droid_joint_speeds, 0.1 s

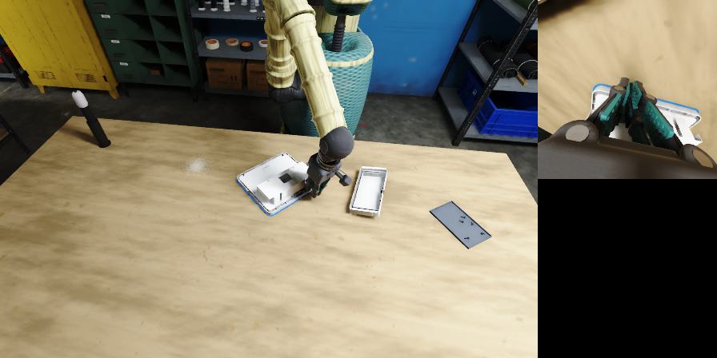R joints 156 6 13 109 -18 -62 -11, 640 -179 41, -19 -12 -97, 53 -85 0, 6. Torso joints 302. Base. Camera 1247 -363 750, -68 4 -73, 7 100 -1

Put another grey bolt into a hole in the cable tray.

[-0.02, 0.07, 0.00, 0.02, 0.01, 0.05, -0.03, 1.00, 0.000, 0.000, 0.000, 0.00]
